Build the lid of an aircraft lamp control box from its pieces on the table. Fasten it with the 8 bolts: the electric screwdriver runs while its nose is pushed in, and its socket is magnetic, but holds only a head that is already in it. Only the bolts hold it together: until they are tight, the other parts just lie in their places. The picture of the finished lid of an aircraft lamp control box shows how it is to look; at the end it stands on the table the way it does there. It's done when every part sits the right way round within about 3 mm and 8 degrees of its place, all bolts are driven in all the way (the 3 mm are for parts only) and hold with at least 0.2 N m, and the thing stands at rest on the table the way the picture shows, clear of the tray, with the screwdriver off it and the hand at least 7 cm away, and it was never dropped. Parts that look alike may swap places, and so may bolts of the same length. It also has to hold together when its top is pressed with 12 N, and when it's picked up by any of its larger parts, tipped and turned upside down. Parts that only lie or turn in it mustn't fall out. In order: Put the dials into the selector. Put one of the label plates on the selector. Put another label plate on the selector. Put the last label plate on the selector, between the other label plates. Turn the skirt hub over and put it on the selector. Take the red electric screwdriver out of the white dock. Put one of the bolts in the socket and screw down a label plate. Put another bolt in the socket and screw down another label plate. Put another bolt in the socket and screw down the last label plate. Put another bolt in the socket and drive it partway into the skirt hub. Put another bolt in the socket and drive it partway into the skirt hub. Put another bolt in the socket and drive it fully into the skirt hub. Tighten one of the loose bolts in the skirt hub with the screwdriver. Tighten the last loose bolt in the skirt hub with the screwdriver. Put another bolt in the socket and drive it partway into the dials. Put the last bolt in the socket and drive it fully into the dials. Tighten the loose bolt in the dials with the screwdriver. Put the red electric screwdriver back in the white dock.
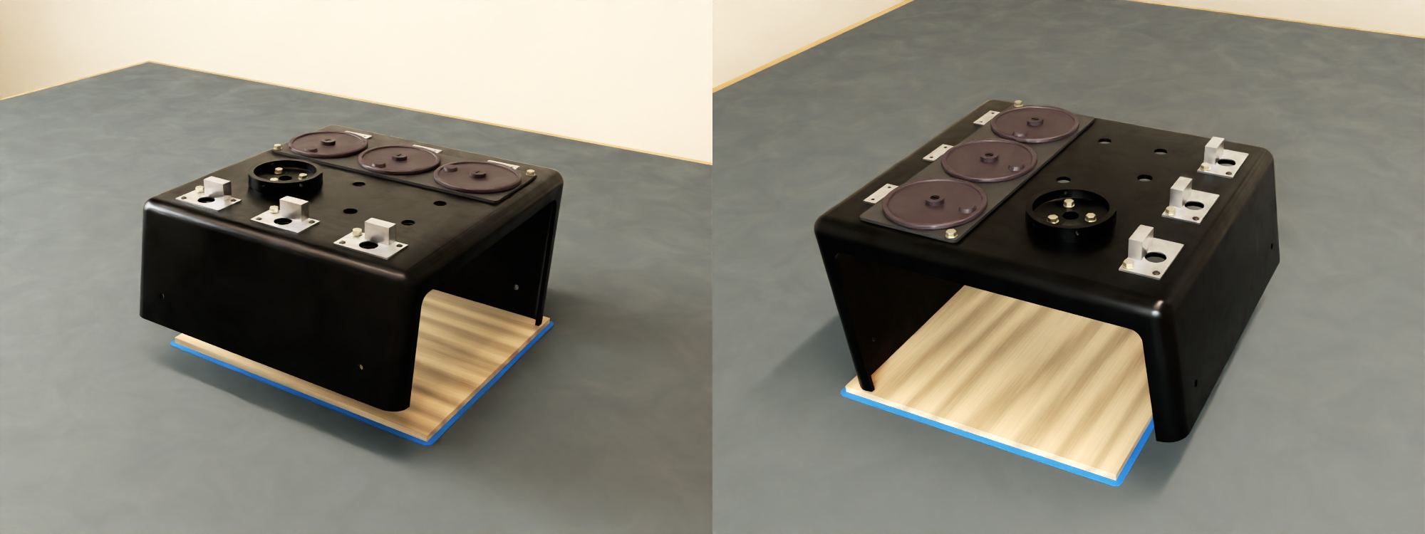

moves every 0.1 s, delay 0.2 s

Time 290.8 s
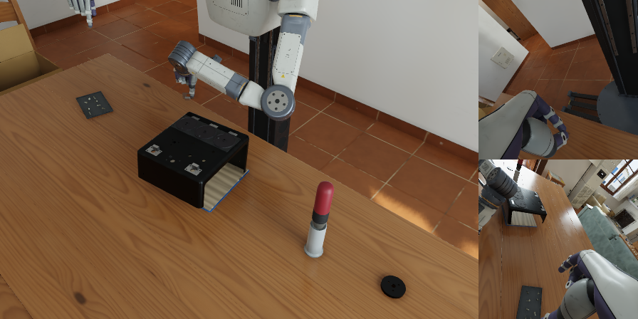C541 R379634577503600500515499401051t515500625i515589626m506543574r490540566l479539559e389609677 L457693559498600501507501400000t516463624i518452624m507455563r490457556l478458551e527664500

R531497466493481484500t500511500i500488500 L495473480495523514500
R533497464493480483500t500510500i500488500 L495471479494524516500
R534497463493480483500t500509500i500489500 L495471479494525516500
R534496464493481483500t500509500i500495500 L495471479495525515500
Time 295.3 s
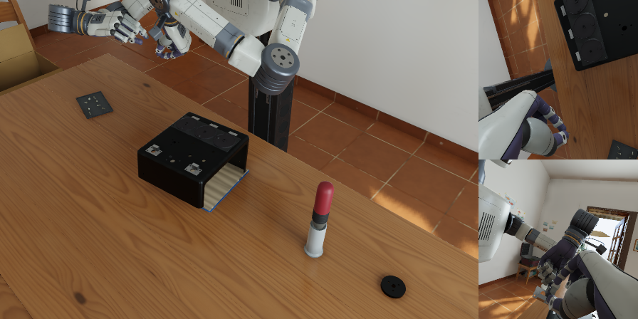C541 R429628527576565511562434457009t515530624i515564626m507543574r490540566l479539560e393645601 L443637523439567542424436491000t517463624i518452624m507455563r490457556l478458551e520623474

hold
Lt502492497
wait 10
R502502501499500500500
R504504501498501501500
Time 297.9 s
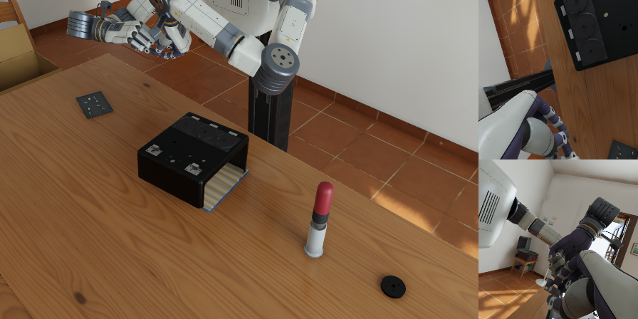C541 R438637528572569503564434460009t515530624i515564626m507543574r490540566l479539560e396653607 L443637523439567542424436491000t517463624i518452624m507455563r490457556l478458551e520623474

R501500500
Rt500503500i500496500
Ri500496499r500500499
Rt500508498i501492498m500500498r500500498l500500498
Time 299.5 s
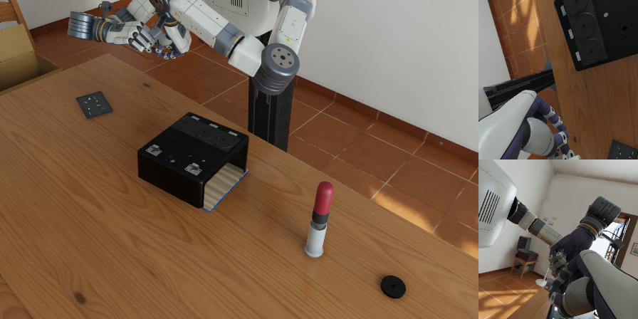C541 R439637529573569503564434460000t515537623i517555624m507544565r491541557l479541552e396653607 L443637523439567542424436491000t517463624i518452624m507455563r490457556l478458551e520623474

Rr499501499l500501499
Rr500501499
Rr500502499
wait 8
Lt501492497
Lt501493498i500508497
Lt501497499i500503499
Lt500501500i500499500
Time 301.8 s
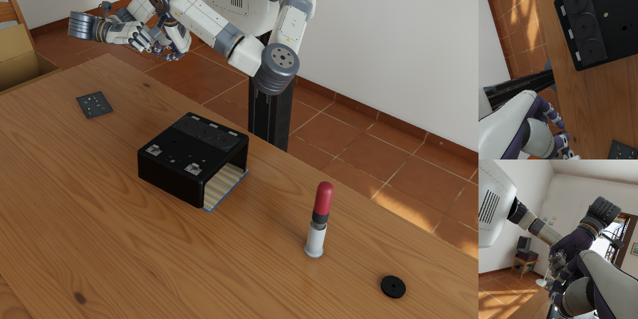C541 R439637528573569503564434460000t516537623i516555624m507545563r490543556l478542551e396653607 L443637523439567542424436491002t516467624i517443625m507456566r490458559l478460553e520623474

L509490493i499498500m499499504r500499503l500500503e511488494
L514486490m499500502r500500502l500500502e518480491
L515485490m500500502r500500502l500500502
L513487492
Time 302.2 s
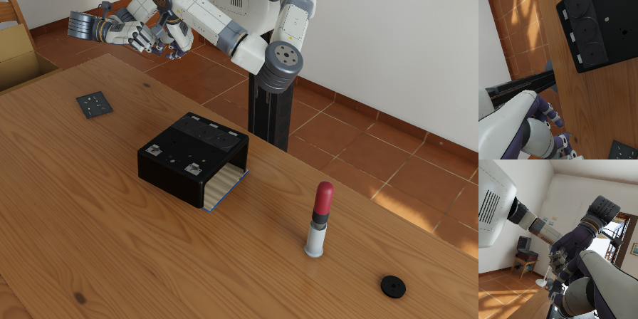C541 R439637529573569503564434460000t516537623i516555624m507545563r490543556l478542551e396653607 L446635521439567542424436491004t516467624i516440625m506456571r490459564l478460557e522621473

L508492495m500500502r500501501
Lr500501501
Lm500501501
hold
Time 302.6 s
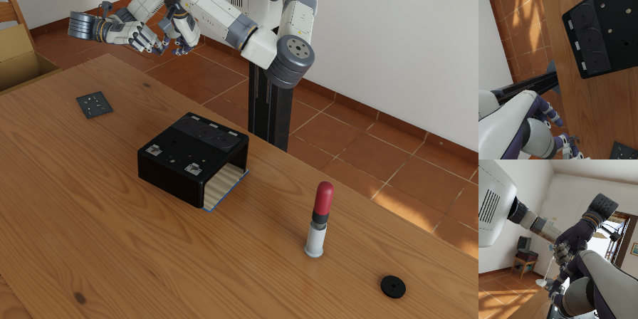C541 R439637528573569503564434460000t516537623i516555624m507545563r490543556l478542551e396653607 L450630518439567542424436491004t516467624i516439625m506456573r490460566l478460559e528616471

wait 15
Rt500508497
hold
hold
hold
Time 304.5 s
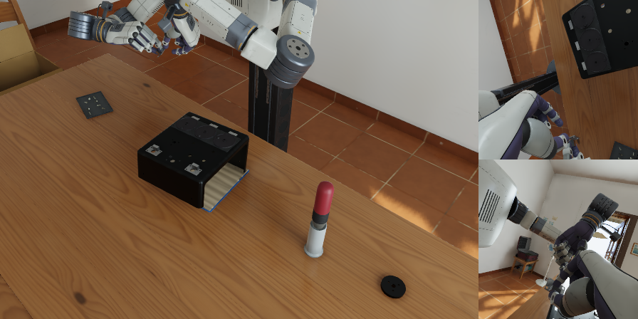C541 R439637529573569503564434460000t515537623i516555624m507545563r490543556l478542551e396653607 L450630518439567542424436491004t516467624i516439625m506457574r490460566l478460559e528616471

hold
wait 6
Rt502508498
hold
hold
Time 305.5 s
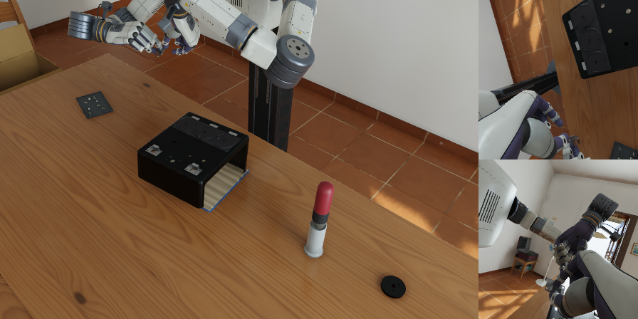C541 R439637529573569503564434460000t515537623i516555624m507545563r490543556l478542551e396653607 L450630518439567542424436491004t516467624i516439625m506457574r490460566l478460559e528616471

hold
Rt501509497
hold
hold
hold
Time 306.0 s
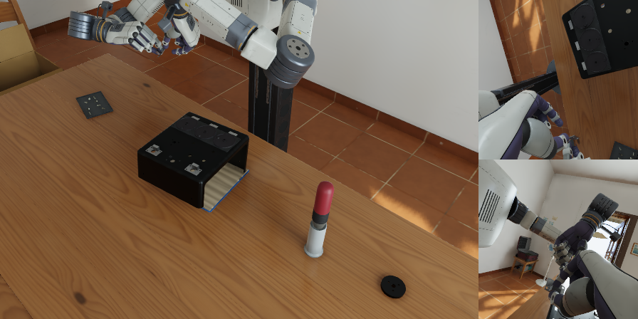C541 R439637529573569503564434460000t515537623i516555624m507545563r490543556l478542551e396653607 L450630518439567542424436491004t516467624i516439625m506457574r490460566l478460559e528616471

hold
B500501500
B500508500
B500521500
B500535500
B500548500
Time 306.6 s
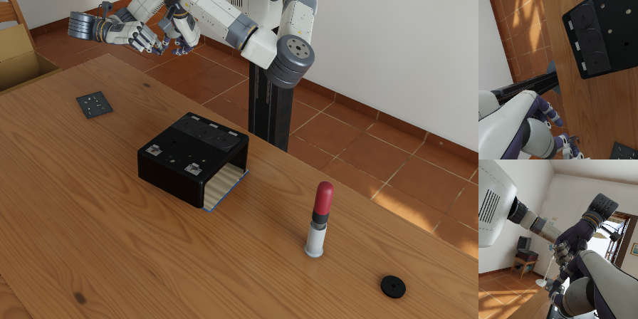C541 R439637528573569503564434460000t515537623i516555624m507545563r490543556l478542551e397653607 L451630517439567542423436491004t516467624i516439625m506457574r490460566l478460559e528616470

L504500496 B500556500
B500560500
B500559500
B500556500
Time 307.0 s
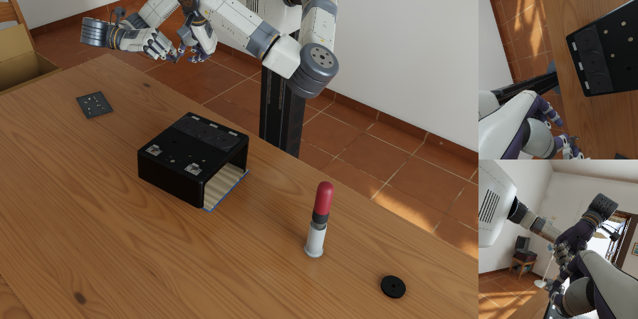C541 R454637515573569503564434460000t515537623i516555624m507545563r490543556l478542551e411653594 L465630504439567542423436491004t516467624i516439625m506457574r490460566l478460559e542616458

B501548500
B501537500
B500523500
hold
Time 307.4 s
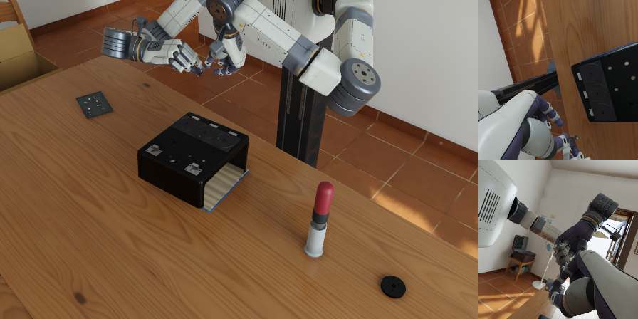C541 R472637498572569503564435460000t515537623i516555624m507545563r490543556l478542551e429653577 L483630488439567542424436491004t516467624i516439625m506457574r490460566l478460559e560616441

hold
hold
hold
hold
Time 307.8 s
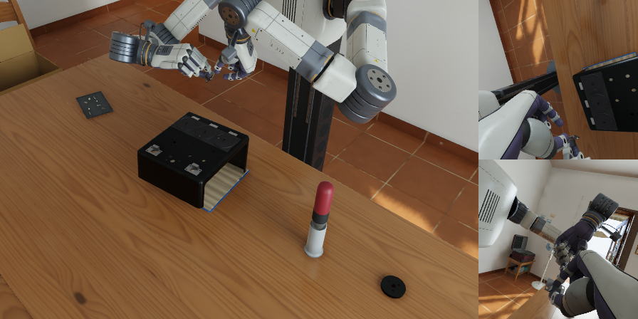C541 R476637495572569503564435460000t515537623i516555624m507545563r490543556l478542551e433653573 L487630484439567542424436491004t516467624i516439625m506457574r490460566l478460559e564616437

hold
hold
hold
hold
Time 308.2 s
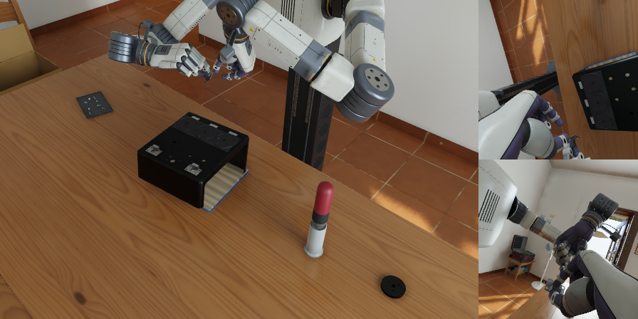C541 R475637495572569503564434460000t515537623i516555624m507545563r490543556l478542551e433653574 L487630484439567542424436491004t516467624i516439625m506457574r490460566l478460559e564616438

Rt502509497
hold
hold
hold
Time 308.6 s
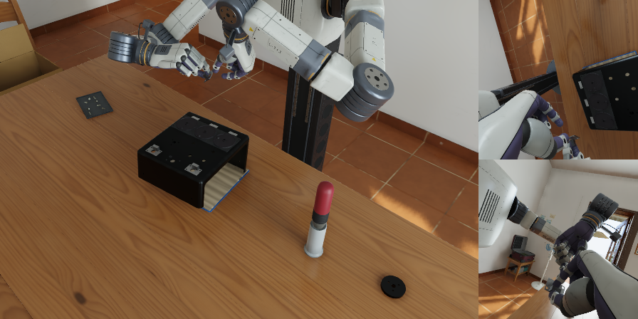C541 R475637495573569503564434460000t515537623i516555624m507545563r490543556l478542551e433653574 L487630484439567542424436491004t516467624i516439625m506457574r490460566l478460559e564616437

hold
hold
hold
hold
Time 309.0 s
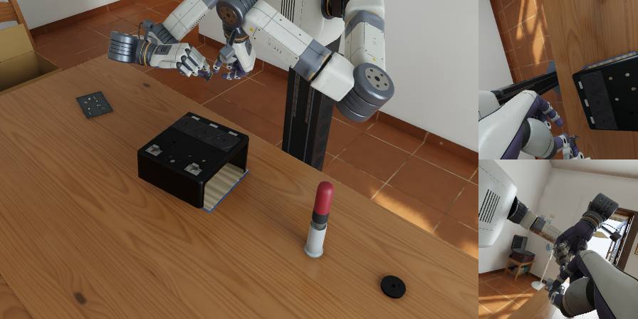C541 R475637495573569503564434460000t515537623i516555624m507545563r490543556l478542551e433653574 L487630484439567542424436491004t516467624i516439625m506457574r490460566l478460559e564616437

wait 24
R500501499500501500500 L501500499500499500500
R499502497502504501500 L502500498501496499500
R497504494504509503500 L505500496503491498500
R494507490506514505500 L509501492506486496500
R492509485508520506500 L513501489508481495500
R492511481509524507500 L515501487509477494500
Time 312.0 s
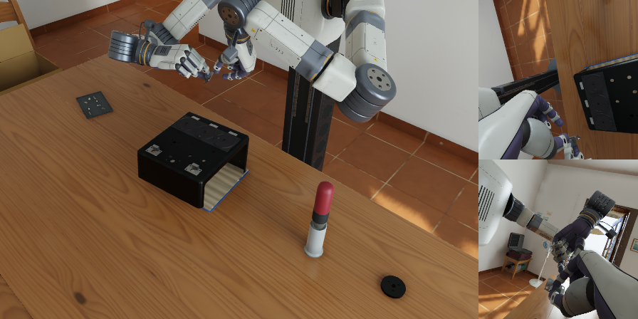C541 R475638494571570500562437454000t515537623i516555624m507545563r490543556l478542551e432653575 L487630483437567539423437485004t516467624i516439625m506457574r490460566l478460559e566616437

R491512479510527509500 L516500486509474494500
R491512479511528509500 L517501485510473493500
R490512479510528509500 L516500485510473493500
R490512479510528509500 L516501485510473493500e534497502
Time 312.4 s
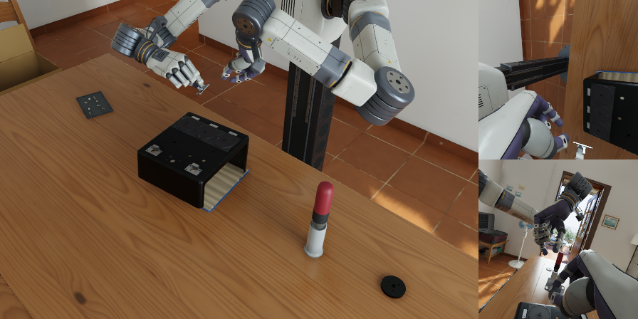C541 R471642486562578489550450429000t516537623i516555624m507545563r490543556l478542551e429651581 L493631478432568527428447455004t516467624i516439625m506457574r490460566l478460559e576617437

R491513478511528509500 L515501485510473494500
R491512478511528509500 L516501486510473494500
R492513477511528509500 L516501486510473493500
R491512477510528509500 L516501485510474493500
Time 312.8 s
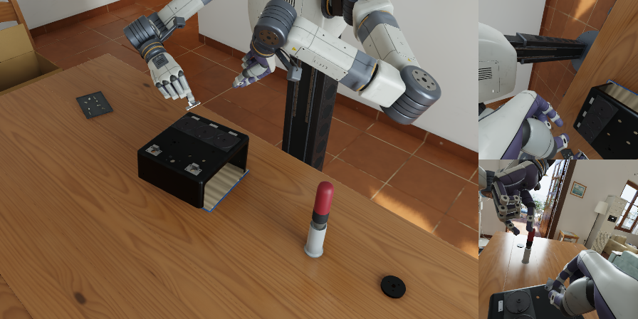C541 R466648477546587481523468408000t516537623i516555624m507545563r490543556l478542551e426646582 L500631471432572510448462424004t516467624i516439625m506457574r490460566l478460559e590617437

R492513477510528509500 L515500484510474494500
R491513476511528509500 L515500484510473494500
R491513475511528509500 L514501485510473493500
R491514476511527509500 L514501485510473493500
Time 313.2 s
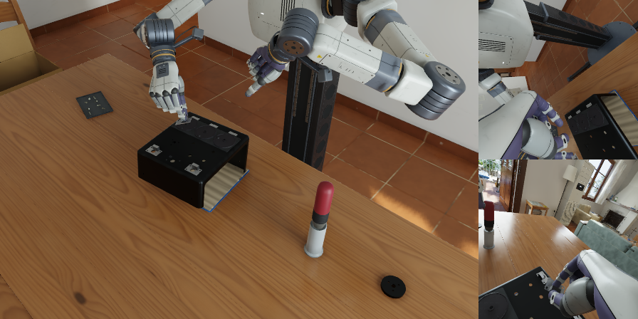C541 R462654468527594480488483402000t516537623i516555624m507545563r490543556l478542551e427644574 L506632464438578496478478405004t516467624i516439625m506457574r490460566l478460559e603615440

R493515479510524508500 L514501485510473494500
R495515484508518507500 L515500485510473494500
R497513490505512505500 L515500485510473493500
R498511495503507503500 L514501484510473493500
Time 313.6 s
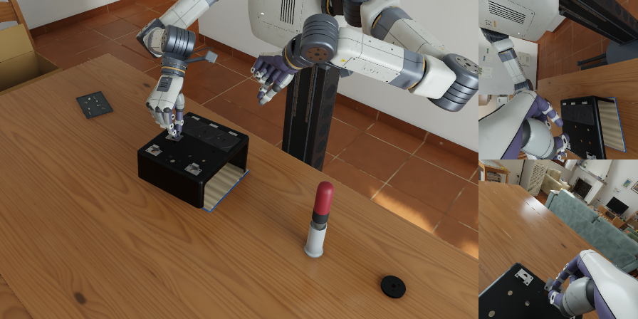C541 R458659458510599487455493411000t516537623i516555624m507545563r490543556l478542551e433643558 L513632457449585486515492401004t516467624i516439625m506457574r490460566l478460559e614612444

R499507498 L513501484510473493500
R499504500 L513501484510474493500
L514500484510473493500
L514500483509473494500
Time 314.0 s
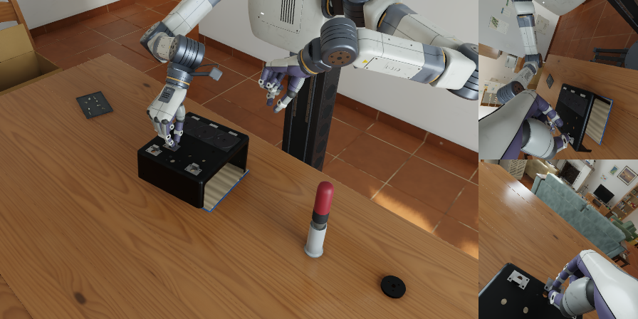C541 R457664456504600492445495417000t516537623i516555624m507545563r490543556l478542551e436643553 L519633451465592482551503414004t516467624i516439625m506457574r490460566l478460559e623608448

L514500483509473494500
L515501483510473493500
L515501482510473493500
L515501482510473493500
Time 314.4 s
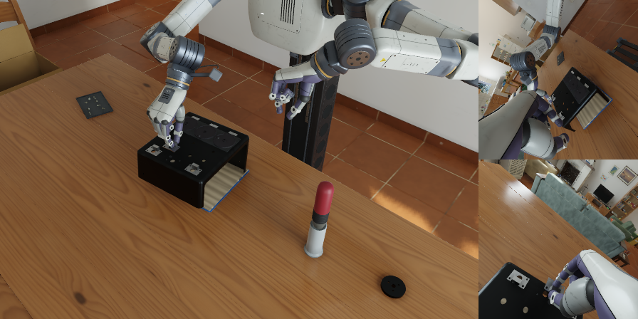C541 R457664456504600492445495417000t516537623i516555624m507545563r490543556l478542551e436643553 L526633444480597484579507440004t516467624i516439625m506457574r490460566l478460559e630604452

L514501483509475494500
L512501485508477494500
L509501488506481495500
L506500492504487497500
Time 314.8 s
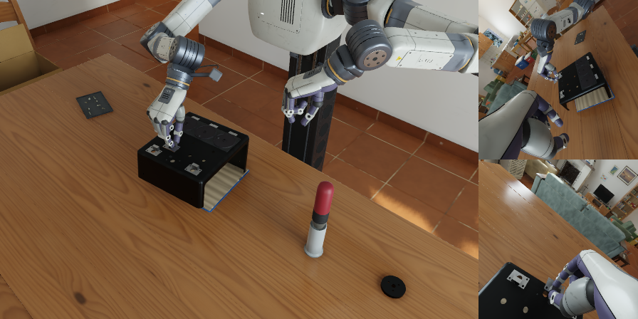C541 R457664456504600492445495417000t516537623i516555624m507545563r490543556l478542551e436643553 L532634437494600494596505474004t516467624i516439625m506457574r490460566l478460559e634601455

L504500495502493498500
L502500498501497499500
hold
hold
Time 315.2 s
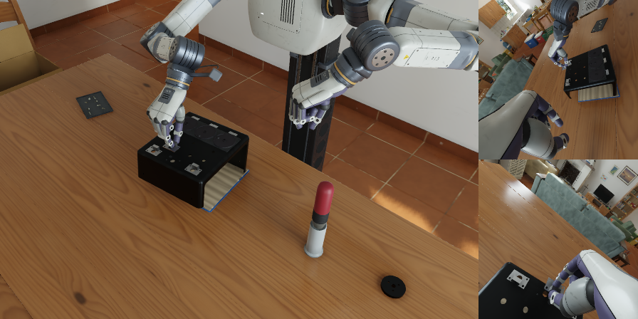C541 R457664456504600492445495417000t516537623i516555624m507545563r490543556l478542551e436643553 L536634434499600500600501494004t516467624i516439625m506457574r490460566l478460559e635600456

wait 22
Rt501508497
Rt501508498
hold
hold
Rt501509497
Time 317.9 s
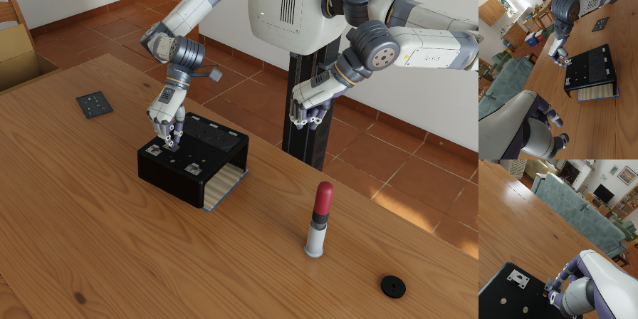C541 R457664456504600492445495417000t515537623i516555624m507545563r490543556l478542551e436643553 L536634434500600500600500495004t516467624i516439625m506457574r490460566l478460559e635600456

Ri501491497
hold
R500503500
R500506500
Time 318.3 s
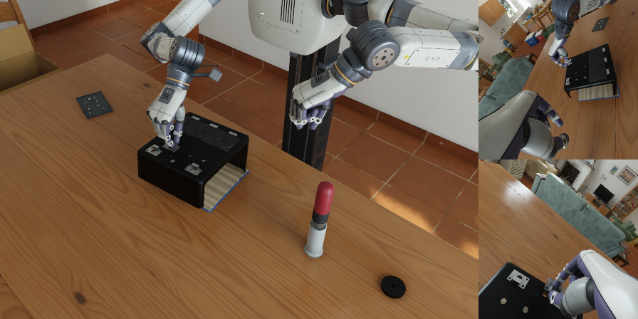C541 R457664456504600492445495417000t515537624i516556624m507545563r490543556l478542551e436643553 L536634434500600500600500495004t516467624i516439625m506457574r490460566l478460559e635600456

R500511500500500499500
R500515499
R500517499500501499500
R500515500
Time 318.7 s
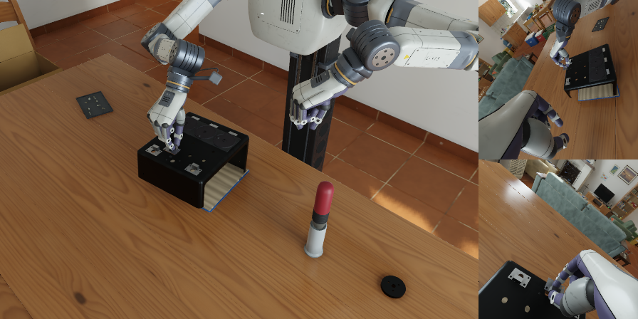C541 R457667456505600492445496417000t515537624i516555625m507545563r490543556l478542551e437644554 L536634434500600500600500495004t516467624i516439625m506457574r490460566l478460559e635600456

R500512500
R500508500
R500505500
R500503500
